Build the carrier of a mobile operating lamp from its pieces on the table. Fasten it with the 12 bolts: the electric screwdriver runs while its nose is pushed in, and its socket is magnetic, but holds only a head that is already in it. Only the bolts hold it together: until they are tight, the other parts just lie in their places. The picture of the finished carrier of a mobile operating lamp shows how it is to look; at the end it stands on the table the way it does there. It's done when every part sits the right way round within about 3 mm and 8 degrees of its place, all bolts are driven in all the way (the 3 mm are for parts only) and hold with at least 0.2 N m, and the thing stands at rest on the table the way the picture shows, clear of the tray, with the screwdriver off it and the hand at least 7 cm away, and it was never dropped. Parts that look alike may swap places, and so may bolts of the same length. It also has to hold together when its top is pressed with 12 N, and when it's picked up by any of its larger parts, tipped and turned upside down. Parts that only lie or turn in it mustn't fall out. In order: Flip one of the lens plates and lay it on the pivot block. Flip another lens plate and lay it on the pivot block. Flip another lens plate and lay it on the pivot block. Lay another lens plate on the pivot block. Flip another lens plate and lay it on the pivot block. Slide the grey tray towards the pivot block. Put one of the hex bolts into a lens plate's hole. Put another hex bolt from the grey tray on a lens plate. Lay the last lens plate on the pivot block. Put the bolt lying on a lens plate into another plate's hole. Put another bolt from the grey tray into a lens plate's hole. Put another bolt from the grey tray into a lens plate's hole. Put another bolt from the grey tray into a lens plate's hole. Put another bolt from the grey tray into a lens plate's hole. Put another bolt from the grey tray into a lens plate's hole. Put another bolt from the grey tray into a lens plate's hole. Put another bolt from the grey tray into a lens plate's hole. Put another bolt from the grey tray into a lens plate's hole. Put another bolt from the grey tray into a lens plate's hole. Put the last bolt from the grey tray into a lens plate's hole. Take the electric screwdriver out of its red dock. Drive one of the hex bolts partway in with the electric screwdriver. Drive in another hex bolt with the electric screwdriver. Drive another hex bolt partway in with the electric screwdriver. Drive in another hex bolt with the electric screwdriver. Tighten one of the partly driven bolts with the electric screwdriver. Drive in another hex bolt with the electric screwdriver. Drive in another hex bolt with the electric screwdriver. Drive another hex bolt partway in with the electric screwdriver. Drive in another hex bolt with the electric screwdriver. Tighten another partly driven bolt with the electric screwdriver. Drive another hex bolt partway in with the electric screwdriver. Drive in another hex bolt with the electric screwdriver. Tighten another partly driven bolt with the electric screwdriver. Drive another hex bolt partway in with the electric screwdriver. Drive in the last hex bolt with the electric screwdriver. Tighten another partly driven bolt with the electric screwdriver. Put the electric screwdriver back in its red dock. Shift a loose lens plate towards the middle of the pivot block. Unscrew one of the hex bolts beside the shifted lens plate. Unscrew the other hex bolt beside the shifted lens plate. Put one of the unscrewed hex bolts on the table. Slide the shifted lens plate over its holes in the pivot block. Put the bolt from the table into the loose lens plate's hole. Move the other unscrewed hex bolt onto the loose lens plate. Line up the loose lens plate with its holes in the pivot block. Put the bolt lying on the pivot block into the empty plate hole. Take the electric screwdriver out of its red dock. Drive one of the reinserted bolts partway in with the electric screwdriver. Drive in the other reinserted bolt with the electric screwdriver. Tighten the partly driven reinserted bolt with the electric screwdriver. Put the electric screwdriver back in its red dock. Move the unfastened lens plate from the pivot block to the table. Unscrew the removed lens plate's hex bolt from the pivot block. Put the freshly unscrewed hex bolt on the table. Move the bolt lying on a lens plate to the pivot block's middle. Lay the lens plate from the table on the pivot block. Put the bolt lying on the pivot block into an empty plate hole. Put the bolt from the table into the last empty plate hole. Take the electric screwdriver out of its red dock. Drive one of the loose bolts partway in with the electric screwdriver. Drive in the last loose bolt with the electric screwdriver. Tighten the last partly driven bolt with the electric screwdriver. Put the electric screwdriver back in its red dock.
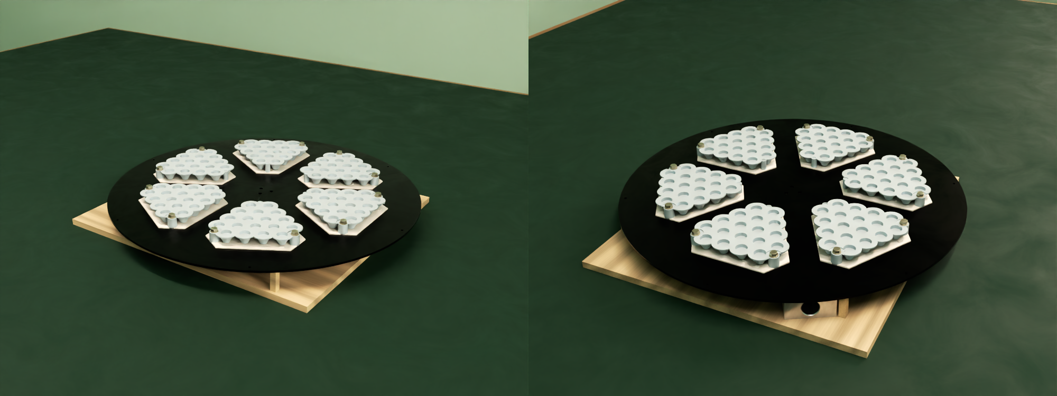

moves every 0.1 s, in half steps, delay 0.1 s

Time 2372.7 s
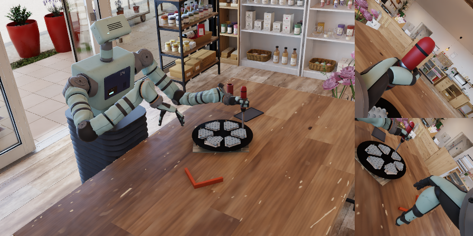C529 R478700599502600500600498496081t513489603i518587605m503589605e394686569 L570709640512500401401491488000t530447586i516469558m504470557e487729724

hold
Li501492490
hold
hold
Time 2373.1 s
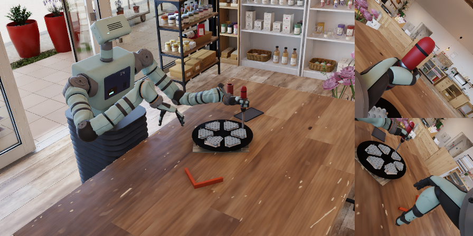C529 R478700599502600500600498496081t513489603i518587605m503589605e394686569 L570709640512500401401491488000t530447586i516469558m504470557e487729724

hold
Lm501492491
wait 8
Li502492490m500492491
hold
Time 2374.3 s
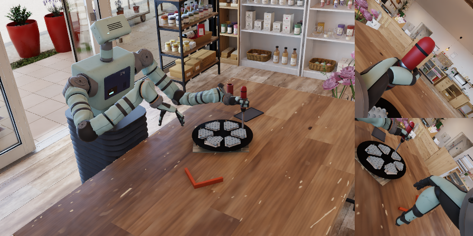C529 R478700599502600500600498496081t513489603i518587605m503589605e394686569 L570709640512500401401491488000t530447586i517469558m505470557e487729724

hold
hold
hold
hold
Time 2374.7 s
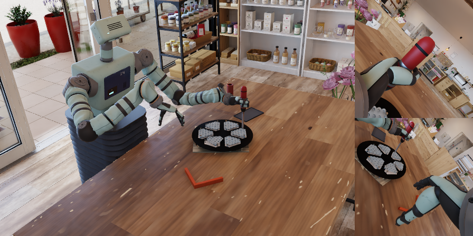C529 R478700599502600500600498496081t513489603i518587605m503589605e394686569 L570709640512500401401491488000t530447586i517469558m505470557e487729724

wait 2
Li501492490
hold
L497494500m499492491
hold
L499496499
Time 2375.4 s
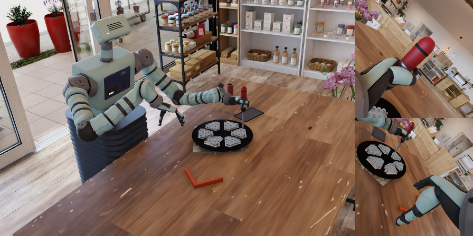C529 R478700599502600500600498495081t513489603i518587605m503589605e394686569 L570708639512500401401491488000t530447586i517469558m504470557e487729724

L500498500
L499500501
L497504503
L499506501499500499500m501492491
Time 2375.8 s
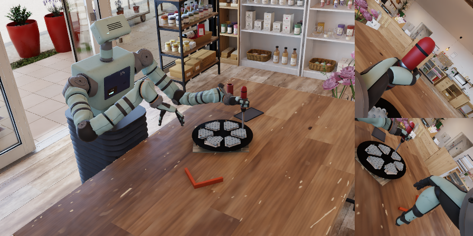C529 R478700599502600500600498495081t513489603i518587605m503589605e394686569 L570709640512500401401491488000t530447586i517469558m504470557e487729724

L499506501
L497506500
L499506499499500501500
hold
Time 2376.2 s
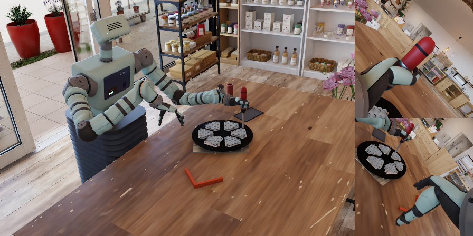C529 R478700599502600500600498495081t513489603i518587605m503589605e394687569 L570710639512500401401492488000t530447586i517469558m505470557e487729724

hold
L499504501
hold
L499504501i501492490
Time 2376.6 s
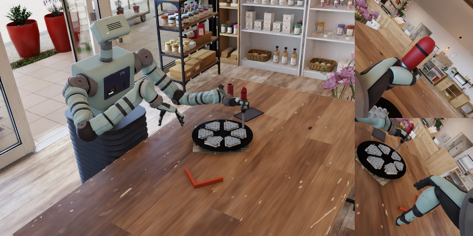C529 R478700599502600500600498495081t513489603i518587605m503589605e394687569 L570710639512500401401492488000t530447586i517469558m505470557e487729724

L499506501
Lm500492492
hold
hold
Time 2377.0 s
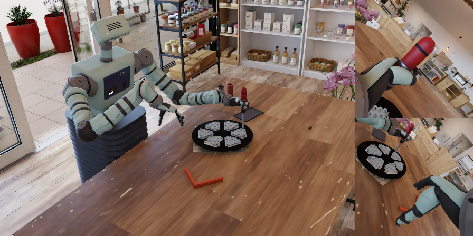C529 R478700599502600500600498495081t513489603i518587605m503589605e394687569 L570710639512500401401492488000t530447586i517469558m505470557e487729725

hold
hold
hold
L500504500i500492489
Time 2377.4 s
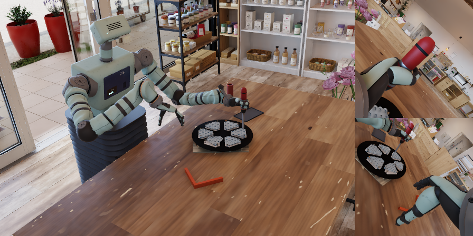C529 R478700599502600500600498495081t513489603i518587605m503589605e394687569 L570710639512500401401492488000t530447586i517469558m505470557e487729725

L499506501
hold
hold
L500506500t499498499
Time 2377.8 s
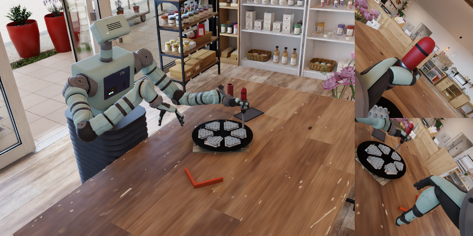C529 R478700599502600500600498495081t513489603i518587605m503589605e394687569 L570711639512500401401491488000t530447586i516469558m505470557e487729724

hold
Li501492490
Lt499497499
hold
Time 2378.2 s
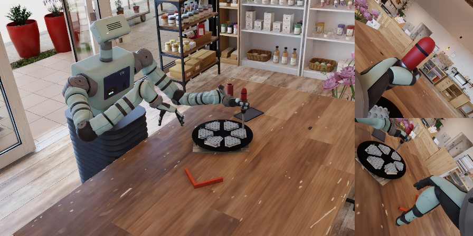C529 R478700599502600500600498495081t513489603i518587605m503589605e394687569 L570711639512500401401491488000t529446586i516469558m505470557e487729724

L499506501t499498499i502492489m500492491
hold
Lt500499499
L499506501
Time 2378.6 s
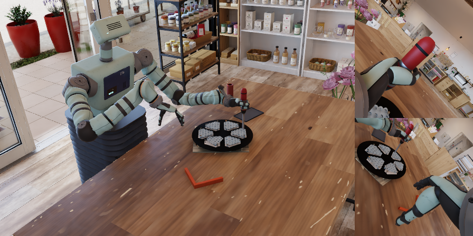C529 R478700599502600500600498496081t513489603i518587605m503589605e394687569 L570711639512500401401491488000t529447586i517469558m505470557e487729724

hold
hold
hold
hold
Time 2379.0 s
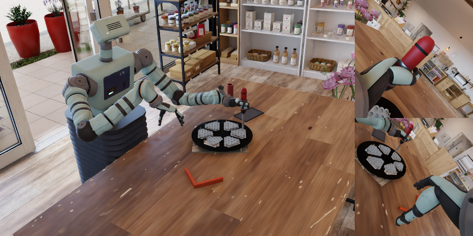C529 R478700599502600500600498495081t513489603i518587605m503589605e394687569 L570711639513500401401491487000t530447586i517469559m505469558e486730724

L499508499
hold
Li500492489m499492491
hold
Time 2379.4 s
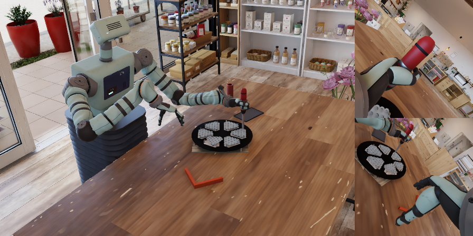C529 R478700599502600500600498495081t513489603i518587605m503589605e394687569 L570711639512501401401492488000t530447586i517469558m505470557e487729724

hold
hold
Lt499498499
hold
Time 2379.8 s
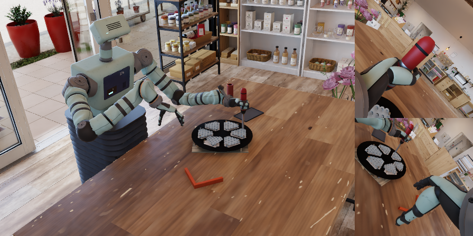C529 R478700599502600500600498495081t513489603i518587605m503589605e394687569 L570711639512501401401491488000t530447586i516469558m504470557e487729724

Lt498497498
Lm500492490
hold
Lt500498499
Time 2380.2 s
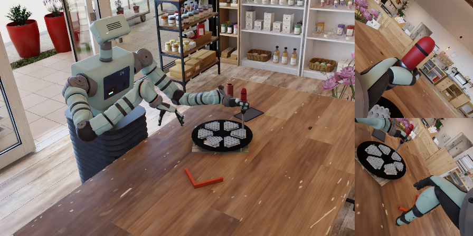C529 R478700599502600500600498496081t513489603i518587605m503589605e394687569 L570711639512501401401491488000t529446586i516469558m504470557e487729724

Lt500499499m501492491
Li501492489
hold
hold
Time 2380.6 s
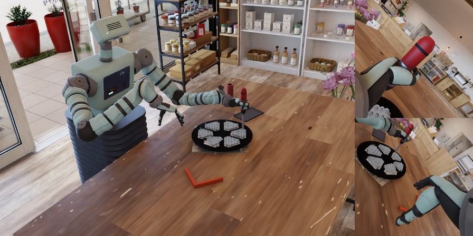C529 R478700599502600500600498496081t513489603i518587605m503589605e394687569 L570711639512501401401492488000t529447586i516469558m505470557e487729724

hold
hold
hold
hold
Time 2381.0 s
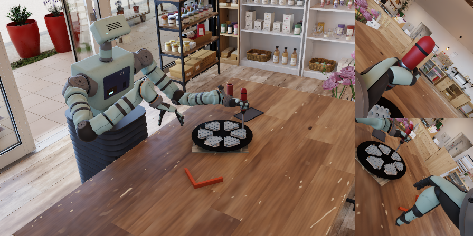C529 R478700599502600500600498496081t513489603i518587605m503589605e394687569 L570711639512501401401492488000t529447586i516469558m505470557e487729724

L499504501
L499502501i502492488
L499496501m499492491
L499492501
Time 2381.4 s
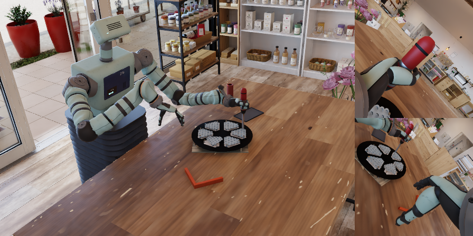C529 R478700598502600500600498495081t513489603i518587605m503589605e394687569 L570710639512500401401491488000t530447586i517470558m505470557e487730724

L499490501499500501500
L499486501500500500500
L497478500
L496472501i501492489
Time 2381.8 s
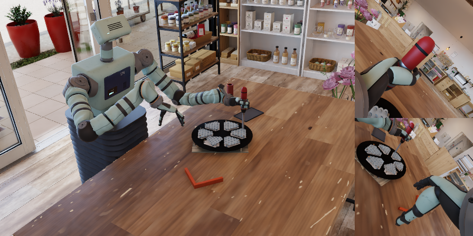C529 R479700598502600500600498496081t513489603i518587605m503589605e394686569 L571708639512500401401491488000t530447586i517470558m504470557e487729724

L496478501m501492491
L499484501
L499492501
hold
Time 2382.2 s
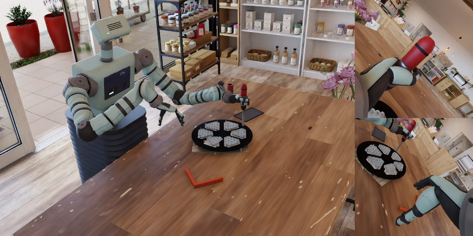C529 R478700599502600500600498495081t513489603i518587605m503589605e394686569 L570705639512500401401491488000t530447586i517470558m505470557e488729723

hold
hold
hold
Li501492489
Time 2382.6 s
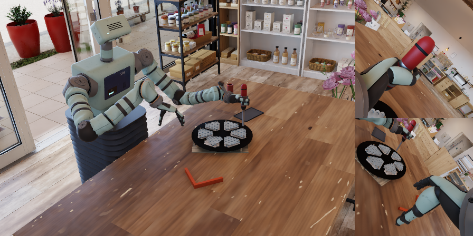C529 R478700599502600500600498496081t513489603i518587605m503589605e394686569 L570705639512500401401491488000t530447586i517470558m505470557e487729723

hold
hold
hold
hold
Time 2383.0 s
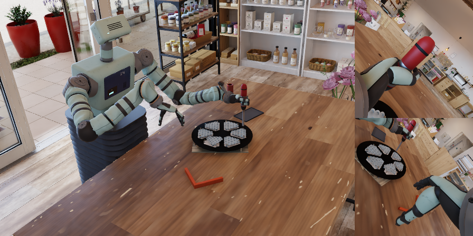C529 R478700599502600500600498495081t513489603i518587605m503589605e394686569 L570706639512500401401491488000t530447586i517470558m505470557e487729723

hold
hold
Lm500492491
hold
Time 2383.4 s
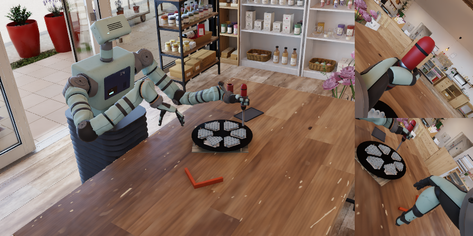C529 R478700599502600500600498496081t513489603i518587605m503589605e394686569 L570706639512500401401491488000t530447586i517470558m505470557e487729723

Li500492489
hold
hold
hold
Lt499498499
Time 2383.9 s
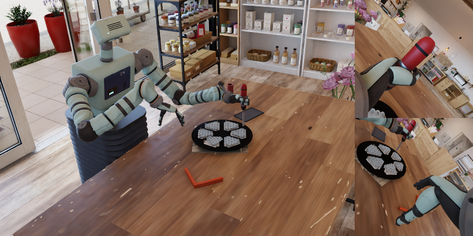C529 R478700599502600500600498496081t513489603i518587605m503589605e394686569 L570706639512500401401491488000t529446586i516470558m504470557e487729723

Lt499497499i501492489
hold
Li502492489
Lt499497499
hold
Lt499498499
Lt500498499
hold
hold
hold
hold
hold
hold
hold
hold
hold
hold
hold
hold
hold
hold
hold
hold
hold
hold
hold
Li501492489
hold
hold
hold
hold
hold
hold
hold
hold
hold
Lm501492491
hold
hold
hold
hold
Lm500492491
hold
hold
hold
hold
hold
hold
hold
hold
hold
hold
hold
Lm500492491
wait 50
Lm500492492
hold
hold
hold
hold
hold
hold
hold
Li502492489
hold
hold
hold
hold
Lm501492491
hold
hold
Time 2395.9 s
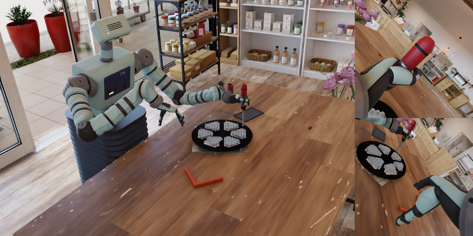C529 R478700599502600500600498496081t513489603i518587605m503589605e394686569 L570706639512500401401491488000t530447587i517470558m505470557e487729723

Li501492489m500492491
hold
hold
hold
hold
hold
hold
hold
hold
hold
hold
Lm500492491
hold
hold
hold
Li501492489
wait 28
Li501492490
hold
hold
hold
hold
hold
hold
hold
Li501492489
hold
hold
hold
hold
hold
hold
hold
hold
hold
hold
hold
hold
hold
hold
hold
hold
hold
hold
hold
hold
hold
hold
hold
hold
hold
hold
L493494510
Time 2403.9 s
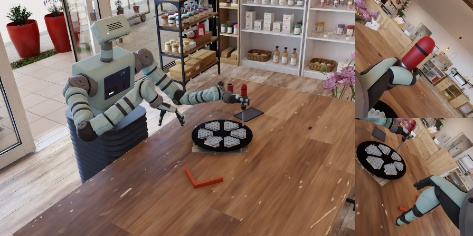C529 R478700599502600500600498496081t513489603i518587605m503589605e394686569 L570706639512500401401491488000t530447587i516470558m505470557e487729723

L486490525500504500500
L477488539500510500500
L470490549500512500500
L474494542501510499500t499498498
